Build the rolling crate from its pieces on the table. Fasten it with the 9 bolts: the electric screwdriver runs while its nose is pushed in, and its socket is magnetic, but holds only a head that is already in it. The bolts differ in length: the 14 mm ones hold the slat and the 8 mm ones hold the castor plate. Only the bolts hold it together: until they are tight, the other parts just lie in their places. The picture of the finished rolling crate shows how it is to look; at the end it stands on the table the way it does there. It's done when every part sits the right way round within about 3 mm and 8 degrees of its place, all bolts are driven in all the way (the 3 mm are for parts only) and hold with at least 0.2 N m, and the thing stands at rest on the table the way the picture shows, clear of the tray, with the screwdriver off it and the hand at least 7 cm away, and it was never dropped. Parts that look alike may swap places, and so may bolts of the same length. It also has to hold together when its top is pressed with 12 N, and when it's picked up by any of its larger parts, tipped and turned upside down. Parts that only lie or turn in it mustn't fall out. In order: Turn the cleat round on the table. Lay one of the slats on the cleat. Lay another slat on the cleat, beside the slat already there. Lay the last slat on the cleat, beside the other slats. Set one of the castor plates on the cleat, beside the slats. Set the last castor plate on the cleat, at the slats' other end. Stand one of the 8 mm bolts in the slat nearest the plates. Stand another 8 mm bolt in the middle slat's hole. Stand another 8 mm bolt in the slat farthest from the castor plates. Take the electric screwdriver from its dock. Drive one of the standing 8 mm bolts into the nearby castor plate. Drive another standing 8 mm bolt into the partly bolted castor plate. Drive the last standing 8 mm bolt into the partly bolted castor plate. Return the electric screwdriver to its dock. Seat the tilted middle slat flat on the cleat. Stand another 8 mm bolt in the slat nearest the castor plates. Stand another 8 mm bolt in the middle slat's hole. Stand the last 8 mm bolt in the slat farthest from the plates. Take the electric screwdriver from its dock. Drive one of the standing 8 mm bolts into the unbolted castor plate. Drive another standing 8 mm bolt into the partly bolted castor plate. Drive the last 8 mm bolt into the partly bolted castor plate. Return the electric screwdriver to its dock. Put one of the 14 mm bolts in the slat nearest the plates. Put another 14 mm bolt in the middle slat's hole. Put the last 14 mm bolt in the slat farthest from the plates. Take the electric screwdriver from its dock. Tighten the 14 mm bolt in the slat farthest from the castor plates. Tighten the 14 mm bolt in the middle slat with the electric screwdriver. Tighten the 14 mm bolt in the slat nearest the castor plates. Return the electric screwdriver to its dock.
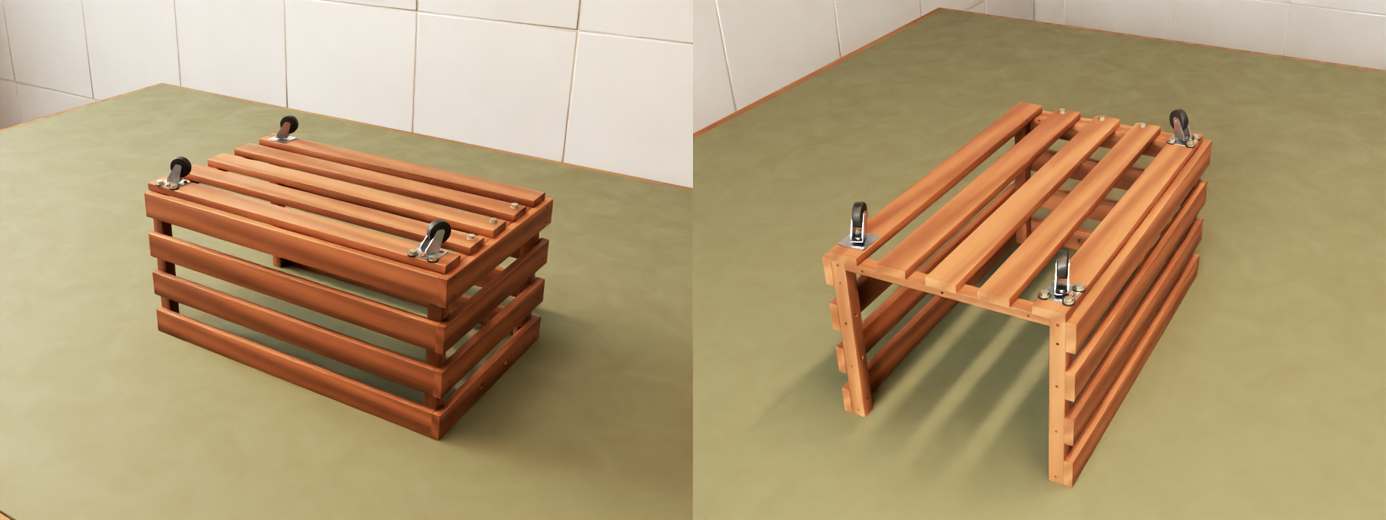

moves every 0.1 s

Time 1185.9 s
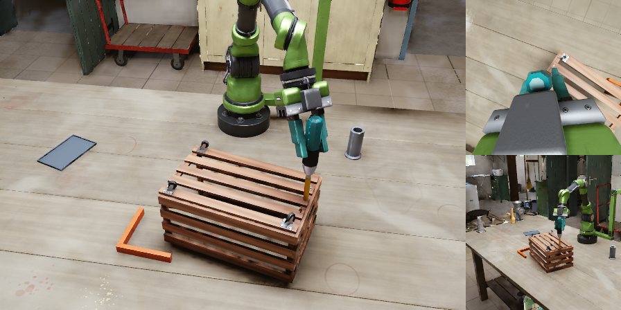C538 R535632422520586452407501463034e507575525

R495499499503500495500
R489499497505500490500
R485501495506500486500e483505488
R485502495506500486500
R485503495506500486500
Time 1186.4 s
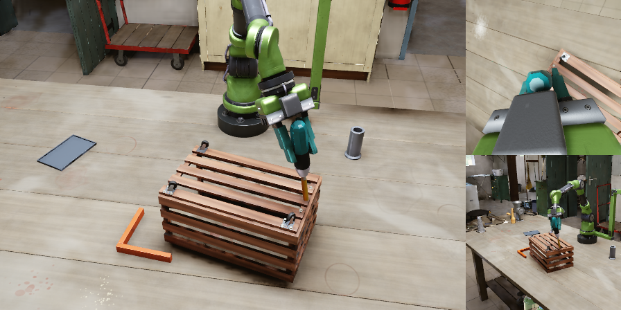C538 R529633419537584459409522464034e501578520

R486504495506500486500
R488503496505500488500
R491502498504500491500
R496499499
R499496500501500499500
